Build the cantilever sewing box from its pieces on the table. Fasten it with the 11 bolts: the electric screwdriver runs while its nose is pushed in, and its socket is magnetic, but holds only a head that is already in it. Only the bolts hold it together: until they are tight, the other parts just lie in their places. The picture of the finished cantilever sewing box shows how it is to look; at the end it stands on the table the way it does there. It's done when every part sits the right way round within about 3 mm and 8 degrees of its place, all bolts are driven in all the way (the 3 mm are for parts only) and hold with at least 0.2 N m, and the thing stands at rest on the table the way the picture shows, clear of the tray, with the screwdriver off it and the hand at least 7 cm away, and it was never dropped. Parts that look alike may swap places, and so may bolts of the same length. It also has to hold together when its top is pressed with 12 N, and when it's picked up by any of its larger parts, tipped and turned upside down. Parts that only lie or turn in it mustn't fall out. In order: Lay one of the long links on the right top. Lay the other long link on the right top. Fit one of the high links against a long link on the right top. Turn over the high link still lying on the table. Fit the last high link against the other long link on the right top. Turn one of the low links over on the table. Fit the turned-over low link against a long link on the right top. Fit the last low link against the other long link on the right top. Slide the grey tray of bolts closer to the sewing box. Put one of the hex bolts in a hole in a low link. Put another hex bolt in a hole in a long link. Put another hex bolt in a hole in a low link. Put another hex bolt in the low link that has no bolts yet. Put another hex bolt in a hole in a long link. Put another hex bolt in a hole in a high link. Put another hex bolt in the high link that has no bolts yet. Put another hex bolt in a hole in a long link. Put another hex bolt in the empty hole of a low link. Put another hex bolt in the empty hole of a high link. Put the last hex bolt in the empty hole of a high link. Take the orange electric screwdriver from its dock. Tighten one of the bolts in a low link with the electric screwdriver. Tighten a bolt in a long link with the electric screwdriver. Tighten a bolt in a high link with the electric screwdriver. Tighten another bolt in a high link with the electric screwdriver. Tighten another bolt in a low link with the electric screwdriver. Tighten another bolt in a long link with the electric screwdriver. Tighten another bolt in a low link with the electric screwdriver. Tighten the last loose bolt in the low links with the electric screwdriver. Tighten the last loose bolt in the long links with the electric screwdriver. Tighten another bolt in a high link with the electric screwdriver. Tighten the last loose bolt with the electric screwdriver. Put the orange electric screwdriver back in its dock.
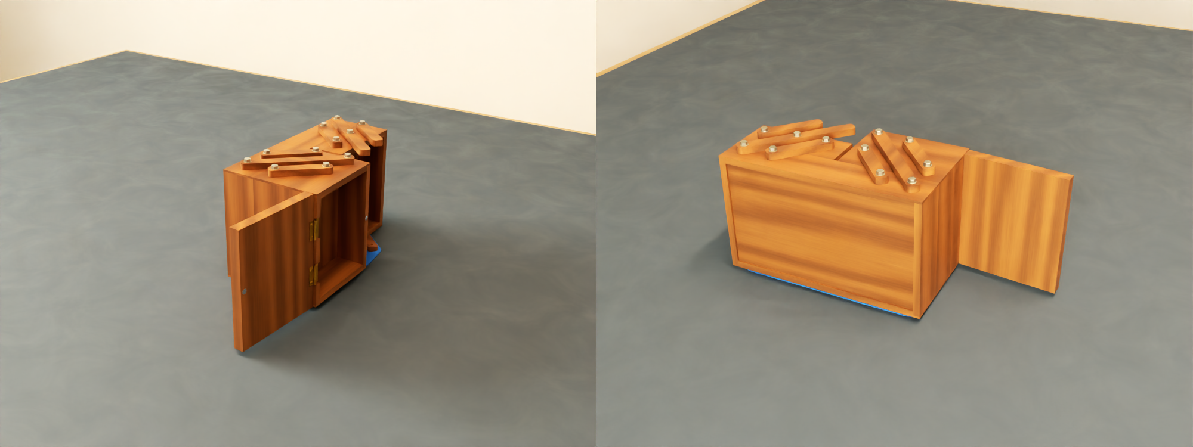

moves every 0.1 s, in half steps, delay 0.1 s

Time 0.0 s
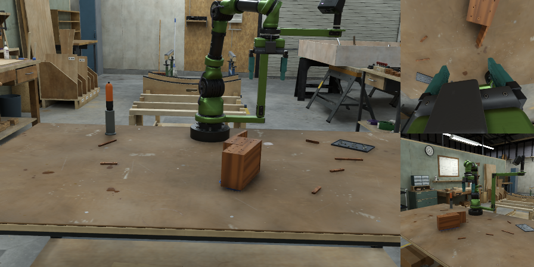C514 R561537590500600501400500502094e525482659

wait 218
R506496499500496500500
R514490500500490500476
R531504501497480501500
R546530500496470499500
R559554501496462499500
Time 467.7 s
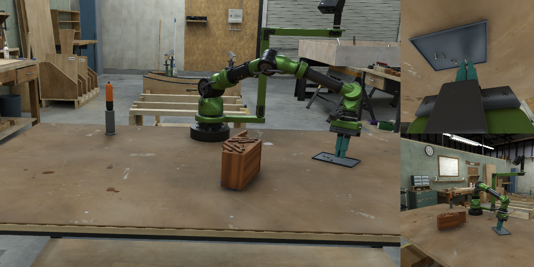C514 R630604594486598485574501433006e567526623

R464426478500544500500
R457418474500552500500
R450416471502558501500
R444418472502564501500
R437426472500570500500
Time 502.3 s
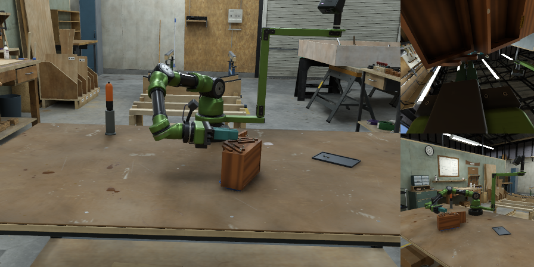C514 R534574546599506509491500600006e470540613

R500502500
R500502500
hold
hold
hold
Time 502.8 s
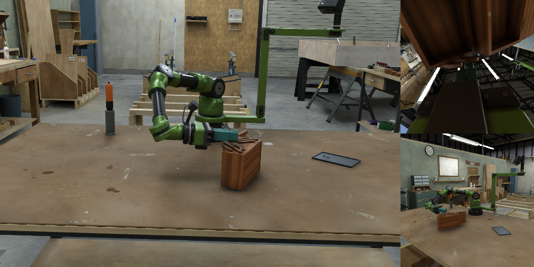C514 R534575546599506508492500600006e470541613

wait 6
R500502500501500498500
hold
R500502500
R500502500
R500504500
hold
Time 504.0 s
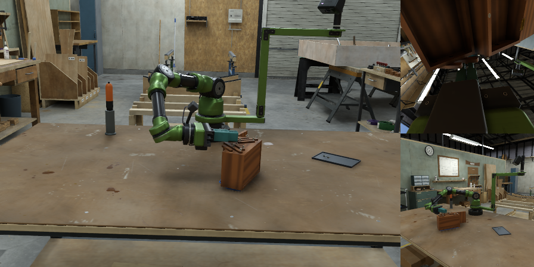C514 R534575546599505508492499600006e470541613

R500502500
R500502500
hold
R500502500
R500504500
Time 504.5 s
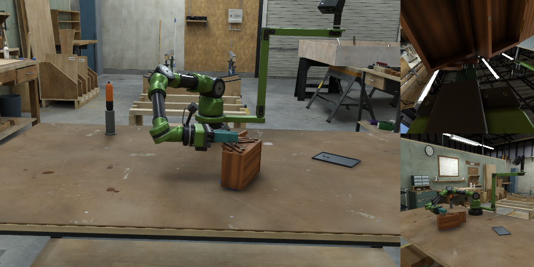C514 R534576546599505509492499600006e470542613

hold
R500500500
hold
hold
hold
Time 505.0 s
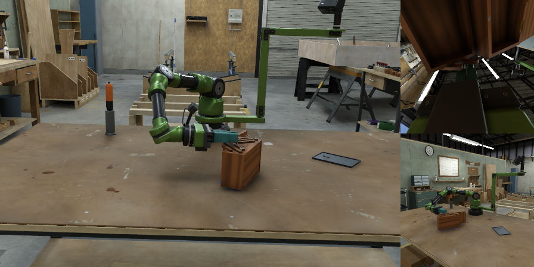C514 R534576546599505509492499600006e470542613

hold
hold
hold
hold
hold
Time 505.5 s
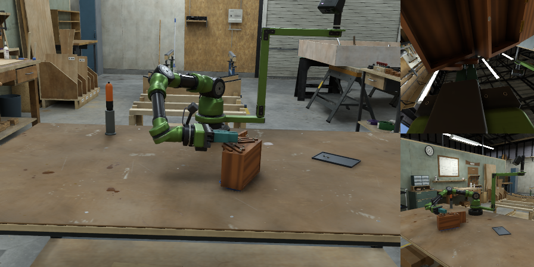C514 R534576546599505509492499600006e470542613

hold
hold
hold
R500502500
hold
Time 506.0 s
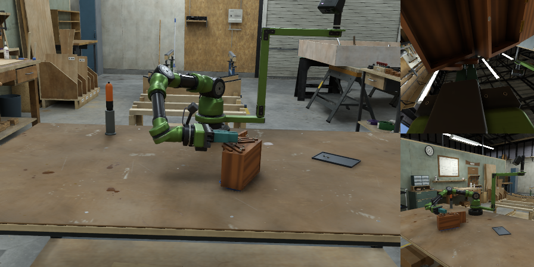C514 R534576546599505509492499600006e470542613

R500502500
R500502500
R500504500
hold
hold
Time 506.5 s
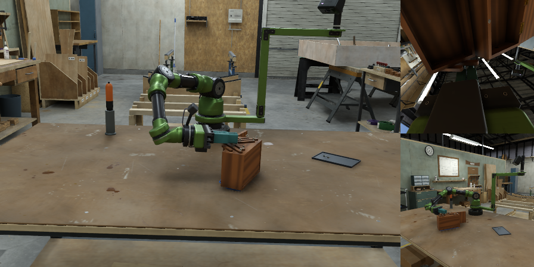C514 R534576546599505509492499600006e470542613

hold
hold
hold
hold
hold
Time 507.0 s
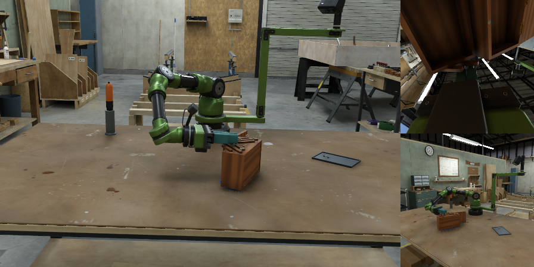C514 R534576546599505509492499600006e470542613

hold
hold
hold
hold
hold
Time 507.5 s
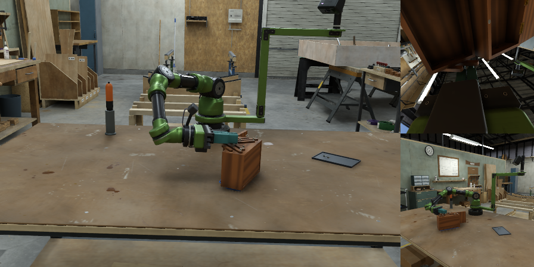C514 R534576546599505509492499600006e470542613

hold
hold
hold
hold
hold
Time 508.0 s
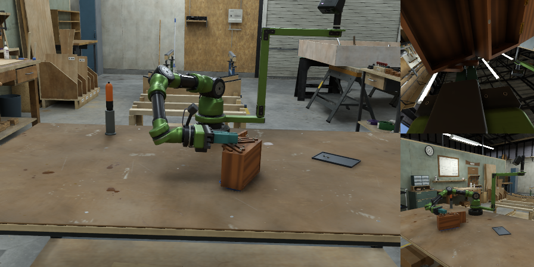C514 R534576546599505509492499600006e470542613

hold
hold
hold
hold
hold
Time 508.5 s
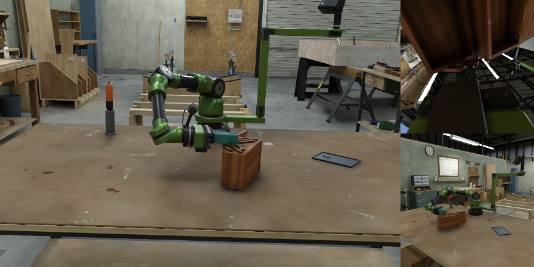C514 R534576546599505509492499600006e470542613

hold
hold
hold
hold
hold
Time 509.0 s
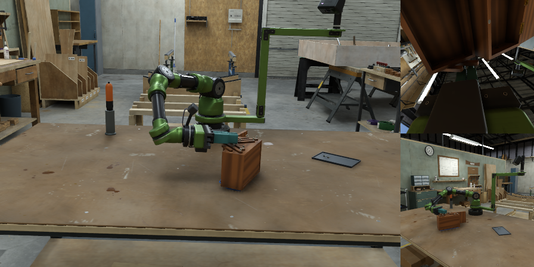C514 R534576546599505509492499600006e470542613

hold
hold
hold
hold
hold
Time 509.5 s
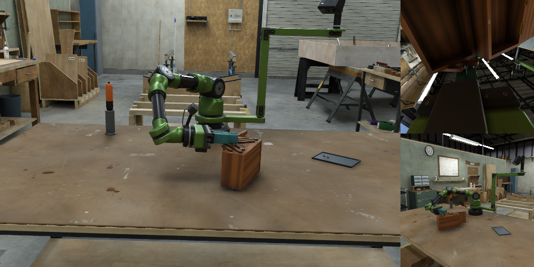C514 R534576546599505509492499600006e470542613

hold
hold
hold
hold
hold
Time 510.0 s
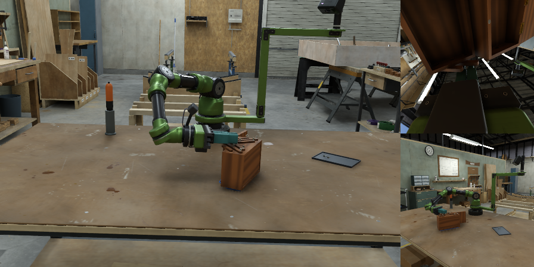C514 R534576546599505509492499600006e470542613

hold
hold
hold
hold
hold
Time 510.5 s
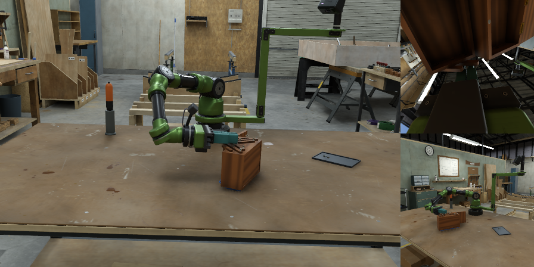C514 R534576546599505509492499600006e470542613

R500500500500500500515
R500500500500500500507
hold
hold
hold
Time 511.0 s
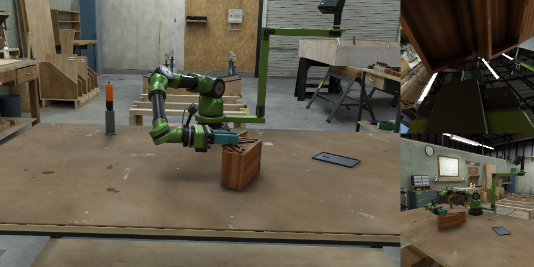C514 R534576546599505509492499600021e470542613

hold
hold
R500494500
R500484500
R503474502499502502500
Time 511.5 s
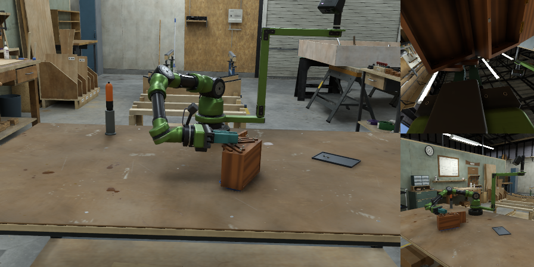C514 R534575546599505508492499600013e470541613

R511468505499506504500
R512474503499508504500e493468517
Re487496513
Re486516507
R511496505501506506513
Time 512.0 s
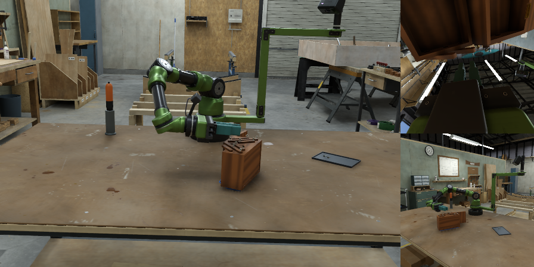C514 R536570547600508505496499600013e469536616

R536490515502522516500
R561488524502538526500
R572492532504548534500
R578494538507552536500
R575496546511554537500
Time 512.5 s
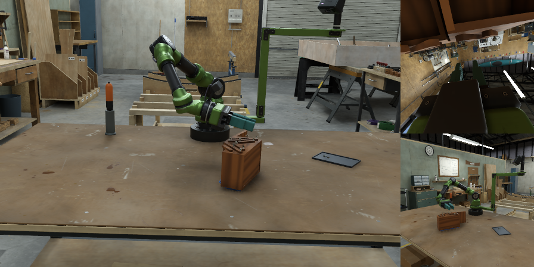C514 R551567554591531472529500596026e473509631

R572498551517554536500
R568498556520554535500
R564500555522552532500
R559504552523548527500e580452542
R558502546523546523500
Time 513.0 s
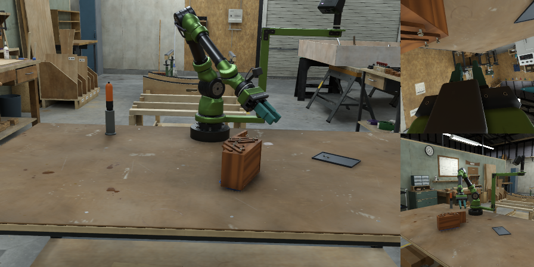C514 R567567567560559446567500574026e490490646

R557500544527548521500
R559500545530548520500
R561500546532548517500
R560498540532548514500
R561500539531548511500
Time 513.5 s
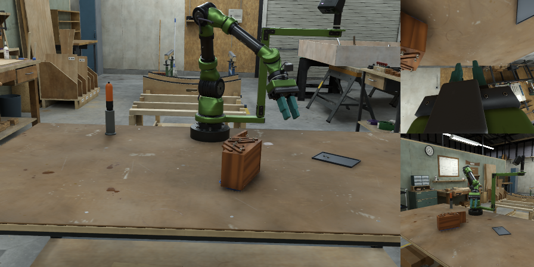C514 R583567579523581447592499538026e508485646

R571504541535550509500
R579508544539554507500
R586518548542558502500
R587528549542558499500
R583544549539556495500e579566447
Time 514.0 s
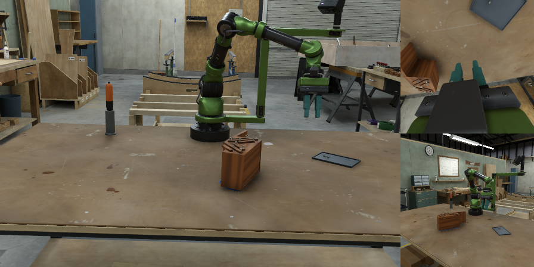C514 R606570592496597478599500484026e535498627

R576558549536552490500
R565570546531546487500
R554576546526540486500
R546580543522536486500
R542580541520532485500
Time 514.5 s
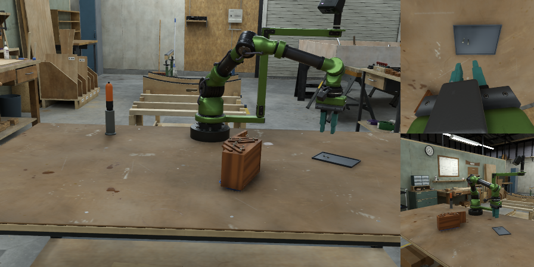C514 R621587603501600504585501448026e546510618

R535572534516528487500
R527562528512524489500
R518550520508516491500e501532481
R510540509504508493500
R505524503
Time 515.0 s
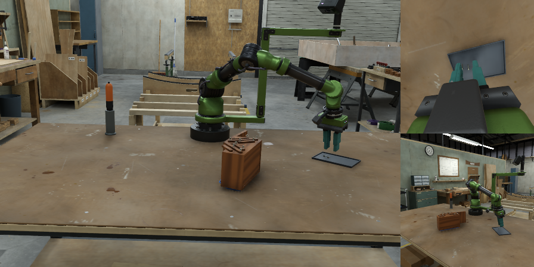C514 R628604611512598515572501431026e549521612

hold
R500500500500500500500
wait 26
R500500500500500500483
R498500499507500493500
R498500499518500483500
R498500499526500476500
